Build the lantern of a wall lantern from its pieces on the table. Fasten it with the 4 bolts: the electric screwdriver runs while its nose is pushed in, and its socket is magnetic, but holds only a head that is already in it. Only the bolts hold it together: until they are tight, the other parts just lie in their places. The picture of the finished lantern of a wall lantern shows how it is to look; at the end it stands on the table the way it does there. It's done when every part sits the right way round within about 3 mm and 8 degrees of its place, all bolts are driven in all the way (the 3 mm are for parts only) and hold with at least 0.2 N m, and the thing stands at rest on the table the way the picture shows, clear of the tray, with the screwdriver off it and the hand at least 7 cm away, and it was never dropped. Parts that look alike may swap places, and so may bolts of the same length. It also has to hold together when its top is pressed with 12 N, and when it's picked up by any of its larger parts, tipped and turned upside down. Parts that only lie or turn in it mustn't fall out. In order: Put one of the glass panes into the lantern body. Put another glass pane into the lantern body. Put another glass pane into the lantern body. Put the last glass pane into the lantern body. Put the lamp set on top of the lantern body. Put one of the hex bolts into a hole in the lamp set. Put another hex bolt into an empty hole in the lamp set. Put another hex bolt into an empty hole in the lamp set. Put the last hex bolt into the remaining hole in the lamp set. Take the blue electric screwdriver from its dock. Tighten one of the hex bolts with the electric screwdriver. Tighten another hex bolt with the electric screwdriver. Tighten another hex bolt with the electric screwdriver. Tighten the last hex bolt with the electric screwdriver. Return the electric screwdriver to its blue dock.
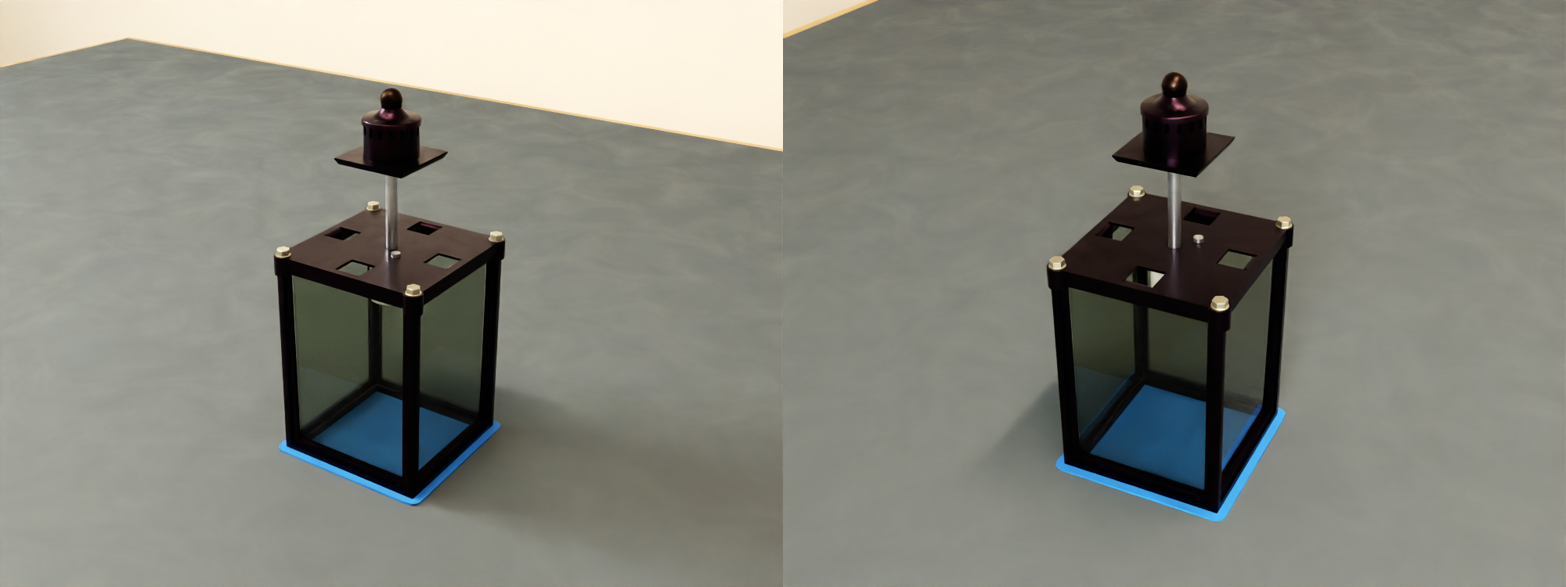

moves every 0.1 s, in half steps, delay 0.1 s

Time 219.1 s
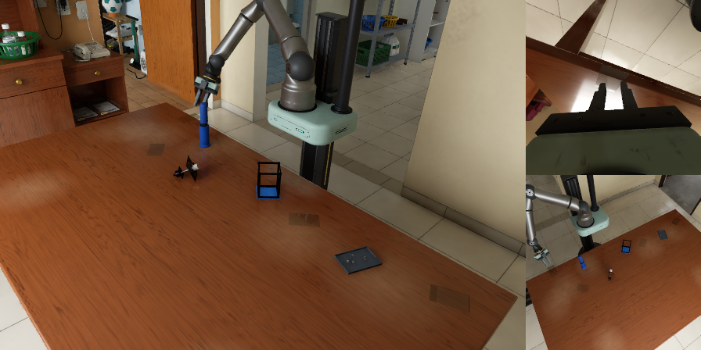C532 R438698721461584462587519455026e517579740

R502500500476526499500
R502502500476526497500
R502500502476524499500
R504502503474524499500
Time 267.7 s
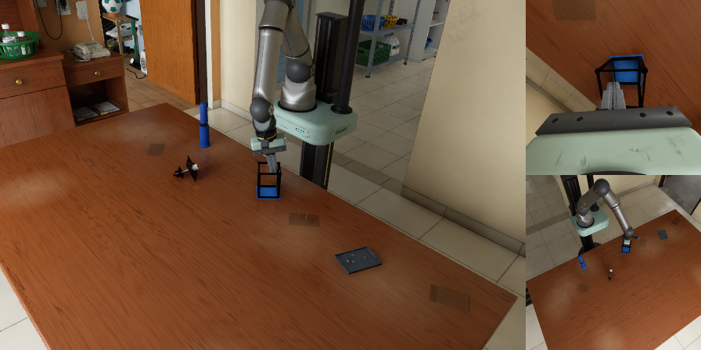C532 R520687561522597499403522497000e520555610

R502500500500500500509
hold
hold
R498500500500500498512
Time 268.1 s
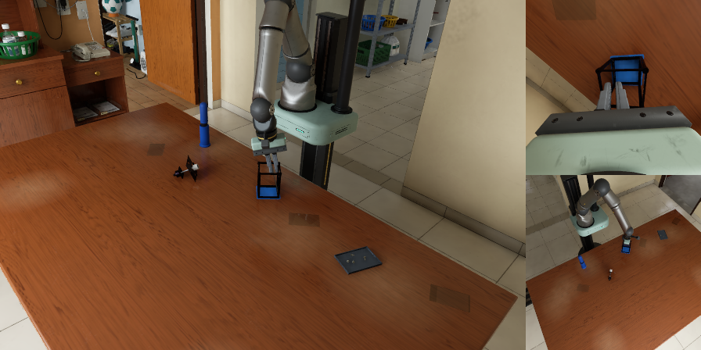C532 R521687561522597499403522497011e520555610

R496496501500500490500
R493492503502500480500
R497490504501500474500
R504488501502500472500
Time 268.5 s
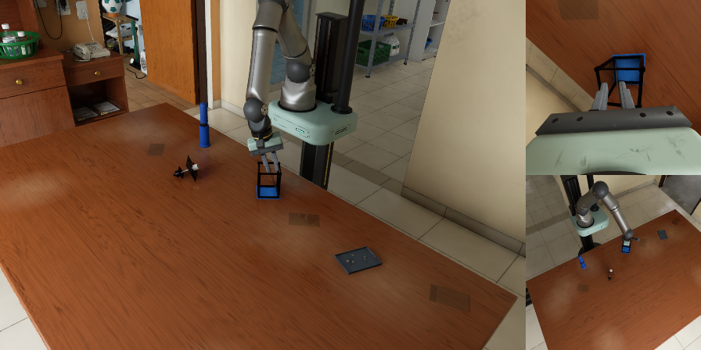C532 R520686562537593500407537497020e513557611

R510486502500500480500
R518490502
R524494501500500498500
R523498499
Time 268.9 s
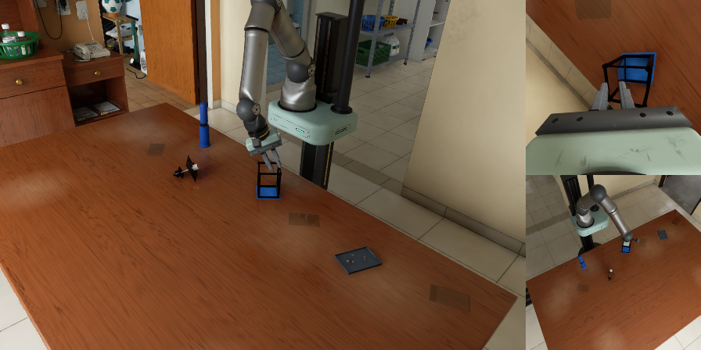C532 R524684562543590501410543498020e511558613

R515500499
hold
hold
hold
hold
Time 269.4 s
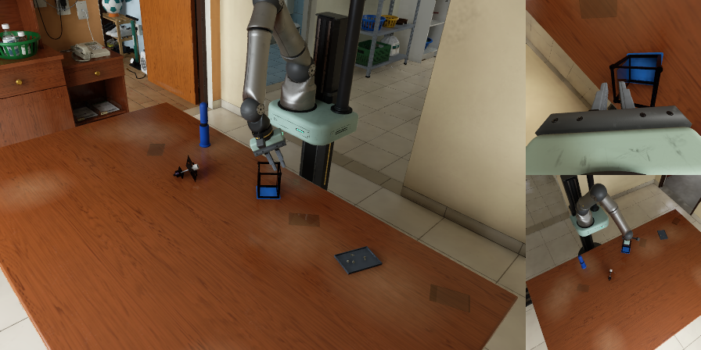C532 R525684562543590501410543498020e511558612

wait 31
R502500500
R504500501
R506500499
R506500499
R506500499
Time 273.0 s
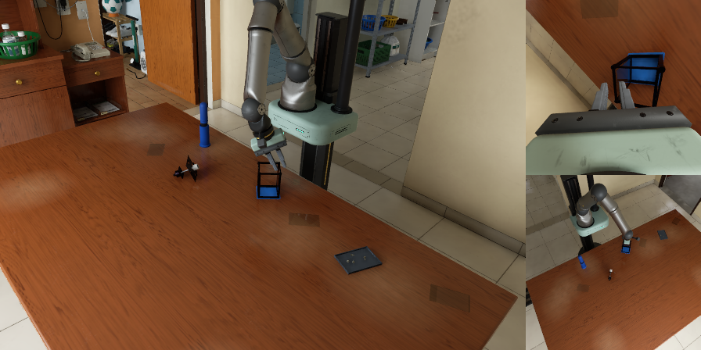C532 R526684562543590501410543498020e512557612

hold
R502498500
hold
R502500500
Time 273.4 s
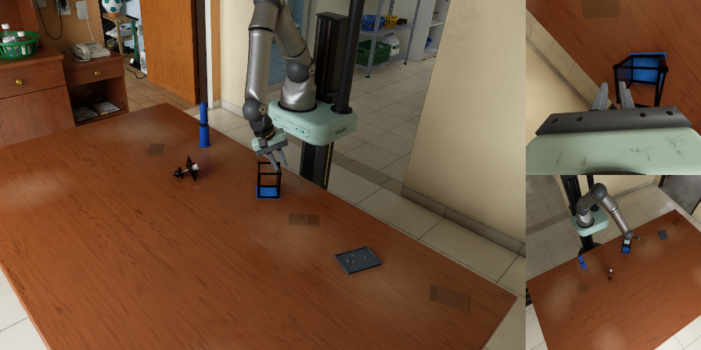C532 R527684562543590501410543498020e512557612

hold
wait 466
R496494499
R490486500500500500540
R488468499498498500540
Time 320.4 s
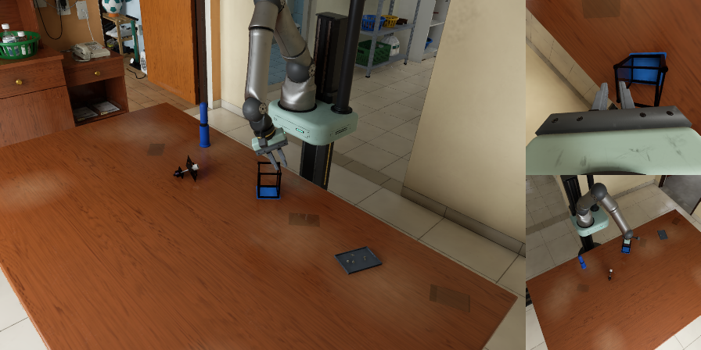C532 R526682562543590501410543498038e512556613

R490450498496494501540
R497446495493484503540
R502450492489472504533
R502456488487468503500
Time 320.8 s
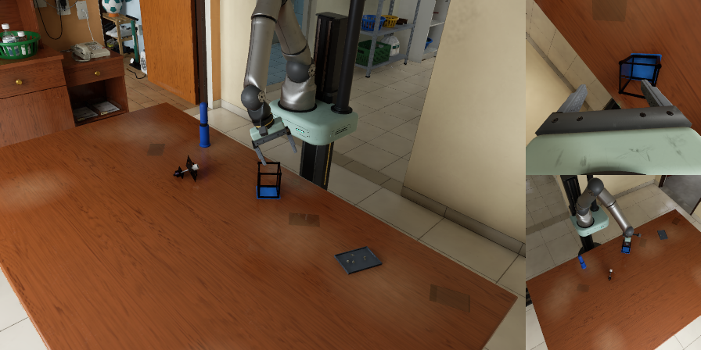C532 R525670560541591501411540480110e516551619

R502458488487468505500
R504462489487466505500
R507466487487466503500
R507468487487468503500e501492515
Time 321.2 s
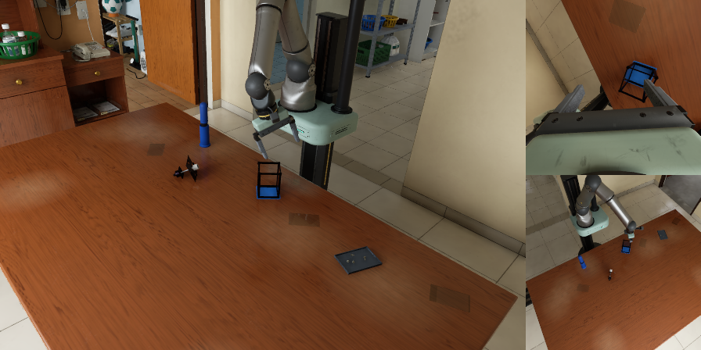C532 R526662557538593501418534454110e519548622

R507468485487468505500
R507470485487466505500
R510472484489466504500
R510476484489466504500
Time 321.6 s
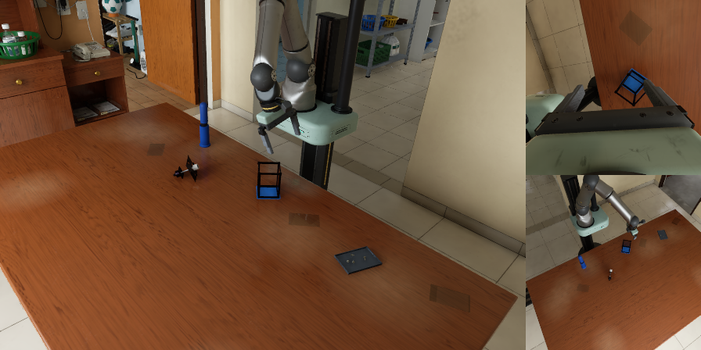C532 R528656554534594501429527434110e520546625

R510480484489466504500
R510482482489466504500
R510482482489466504500
R510486482489466504500
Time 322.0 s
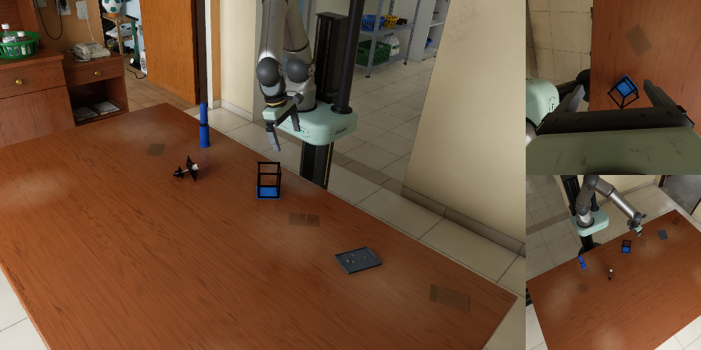C532 R530651549530595502452517414110e521546625

R510490480489466506500
R512492480491466504500
R512494480491466504500
R510498480491466504500
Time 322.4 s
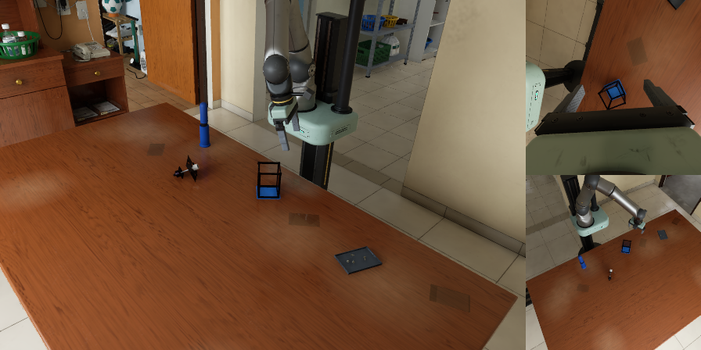C532 R533649545526597502476509403110e522547623

R512500480491466504500
R512502480491466504500
R512506480491466504500
R510508480491466504500
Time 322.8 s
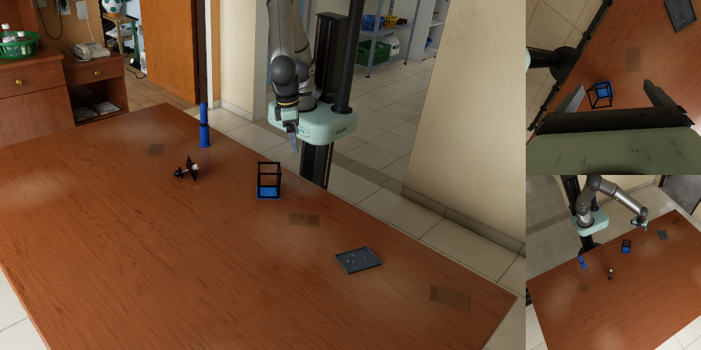C532 R536650540522597502502501400110e521549620

R510510482492466507500
R510514482492466507500
R512518480493464505500e488516479
R510520482493464505500
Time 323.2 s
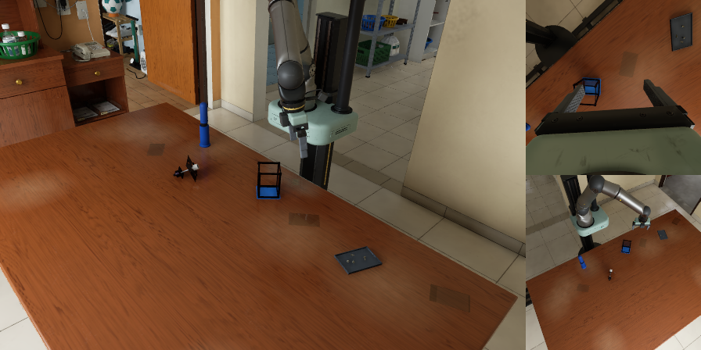C532 R538653535518598502530497405110e520552615

R510522484495466505500
R514526482495466505500
R512530482495464505500
R510534482495464505500
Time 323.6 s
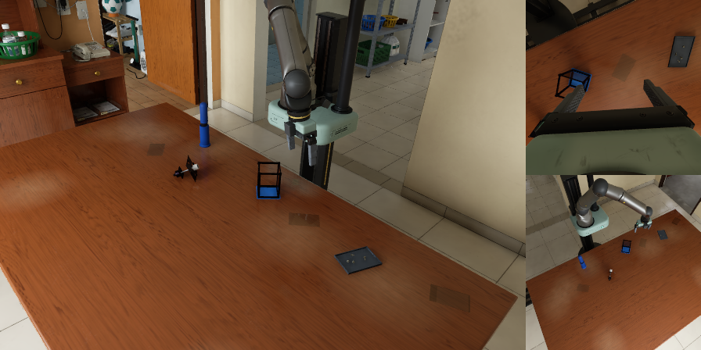C532 R541658532514599502552495415110e519556610

R510536480495466505500
R508540479495466503500
R508542481495466503500
R508546483495464505500
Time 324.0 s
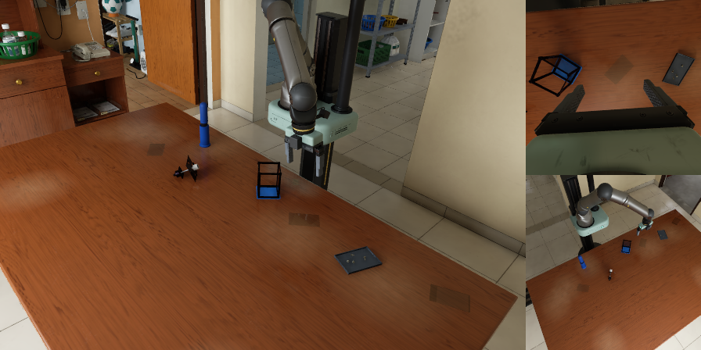C532 R543667528510599502573494432110e518562603

R507548485497464505500
R507552487497464505500
R505554487497466505500
R507558487497466505500e496540469
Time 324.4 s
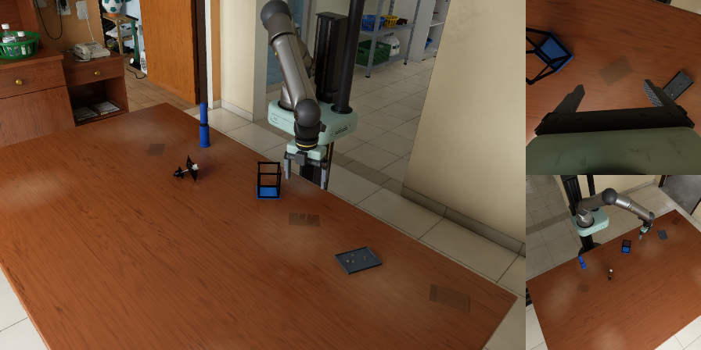C532 R545679525505600502589496454110e518569596

R506562489497464505500
R504564491499464506500
R504562491499466506500
R504556493499470504500
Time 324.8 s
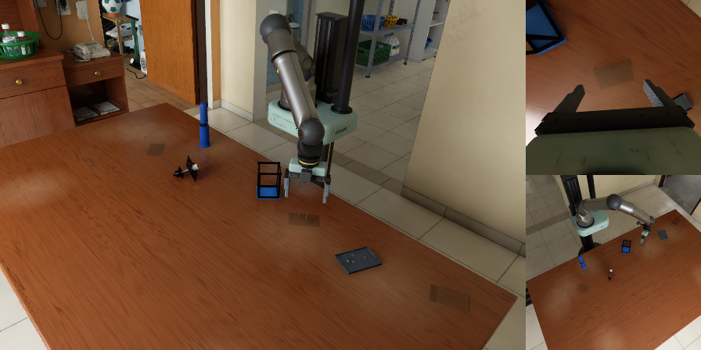C532 R546693522501600502598500480110e518579589

R503544495497476504500
R503526496498486502500
hold
R500500500500500500500
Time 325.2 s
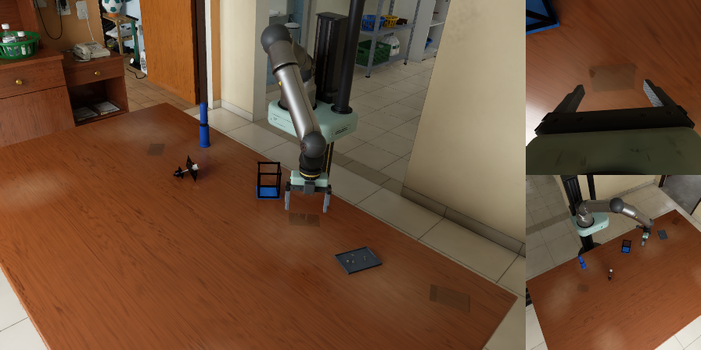C532 R547699522499600501600501492110e519583586

hold
hold
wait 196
R498512498
R496530497
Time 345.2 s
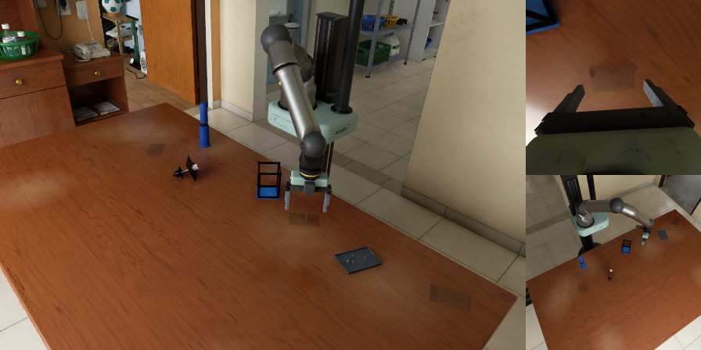C532 R547701521499600501600501492110e519583586

R498536498
R500532498
R500526500
R500520500
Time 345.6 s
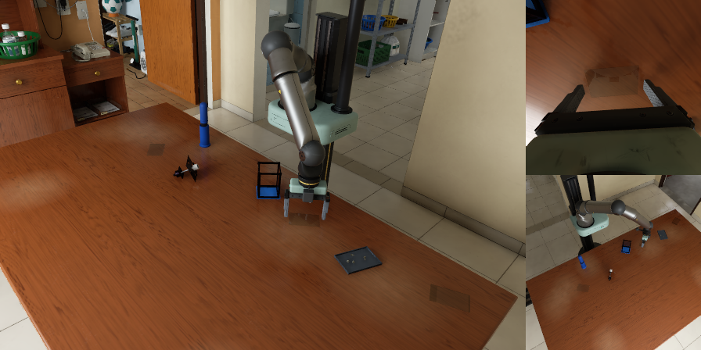C532 R547707521499600501600501492110e519588583

R500516502
R500512502
hold
R500504500
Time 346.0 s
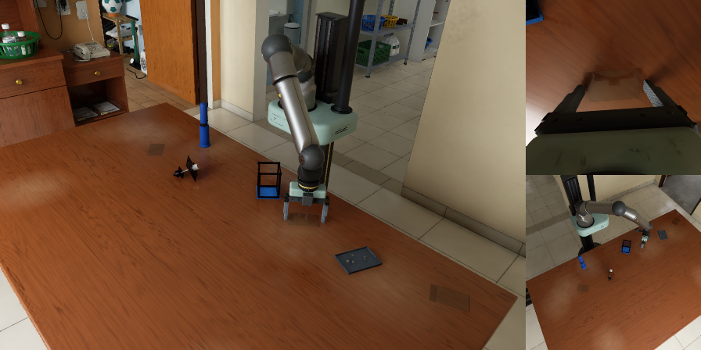C532 R547709521499600501600501492110e519589583

R500504500500500500489
hold
hold
R500504500500500500497
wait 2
R500504500500496500496
R500504502500486500509e490508500
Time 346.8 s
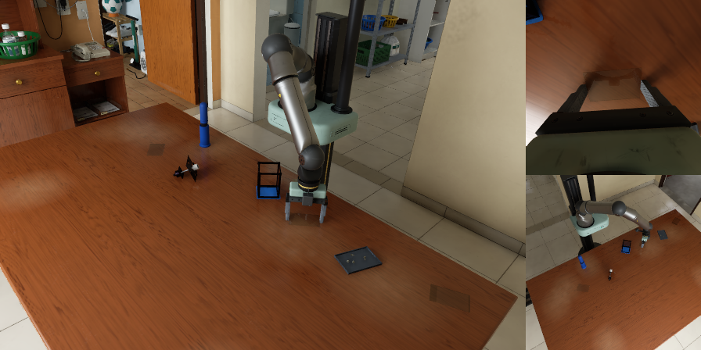C532 R547709521499600501600501492099e519589583

R498504502500476500500
R500504502500470500500
R498504500500470500500
R498504502500474500500
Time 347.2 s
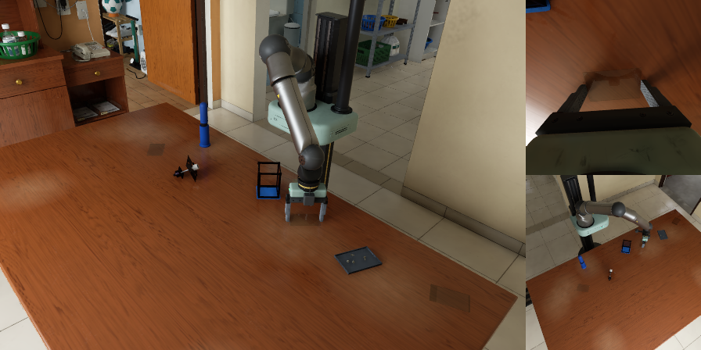C532 R547709521499600500599501513100e517590583

R500504502500478500500
R500504502500488500500
hold
hold
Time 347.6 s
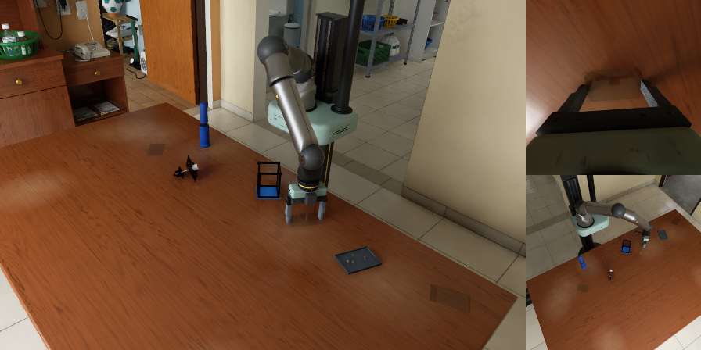C532 R547709522499600500597501522100e516591583

hold
hold
hold
hold
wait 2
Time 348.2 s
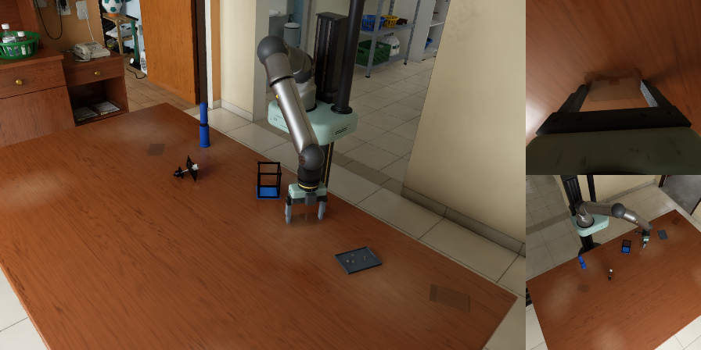C532 R547709522499600500597501523100e516591583

hold
hold
hold
hold
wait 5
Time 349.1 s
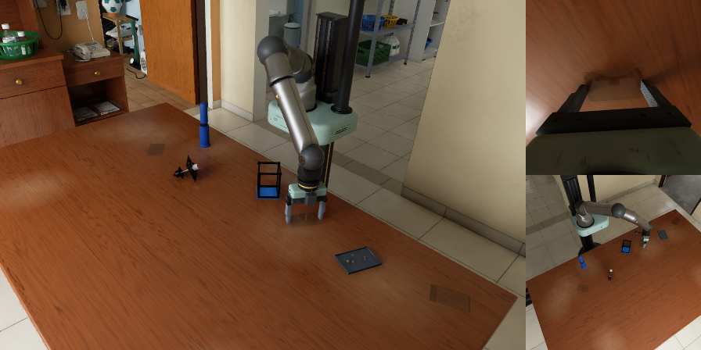C532 R547709522499600500597501522100e516591583

hold
hold
hold
hold
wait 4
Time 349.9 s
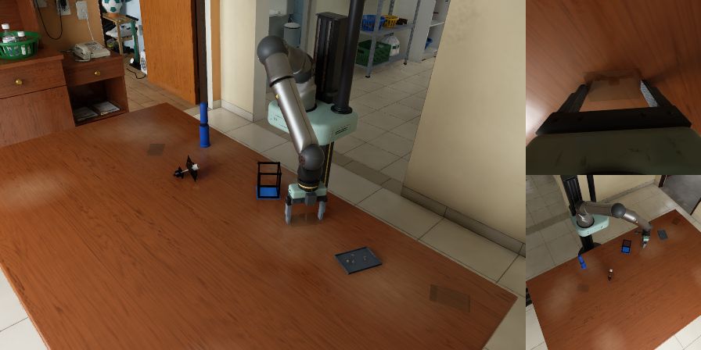C532 R547709522499600500597501522100e516591583

hold
hold
hold
hold
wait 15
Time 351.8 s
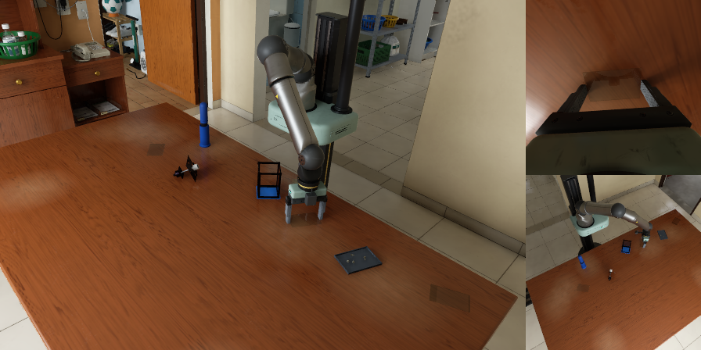C532 R547709522499600500597501522100e516591583

hold
hold
hold
hold
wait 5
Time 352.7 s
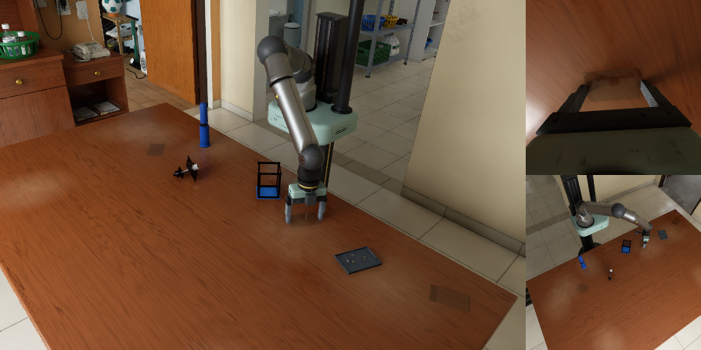C532 R547709522499600500597501522100e516591583

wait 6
R502504500500498500500
R512504502500490500500
R523504507500480498500
R532504511500474498500
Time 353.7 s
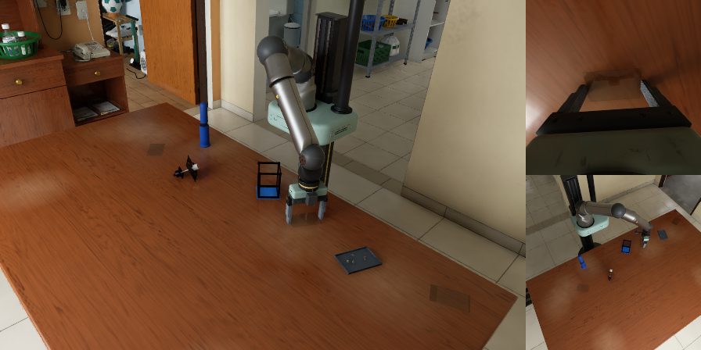C532 R549709523499600500595501532100e516591583

R534504513500474498500
R532506513500476498500
R526506514500478498500
R532506515500478498500
